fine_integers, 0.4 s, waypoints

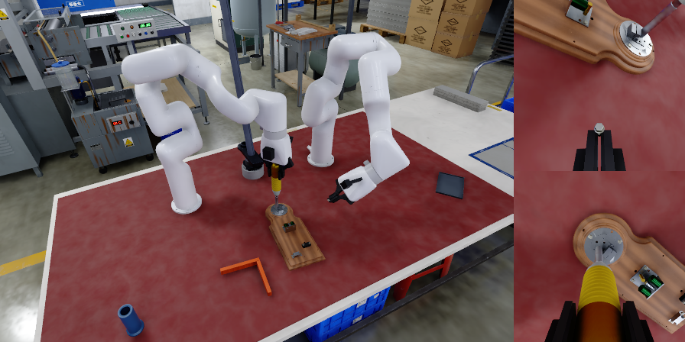R 285 -22 209, 0 0 -100, 84 55 0, 34. L 383 170 81, -31 -70 -64, -88 -3 47, 2. Camera 1057 -404 858, -74 30 -60, 41 91 -6
28515,-2248,20897,14964,27576,34,3361,38309,16979,8051,17860,-14100,2648,186

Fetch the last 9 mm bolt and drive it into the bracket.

28496,-2263,20619,15119,27616,28,2069,37246,9777,8051,15364,-15857,4774,0
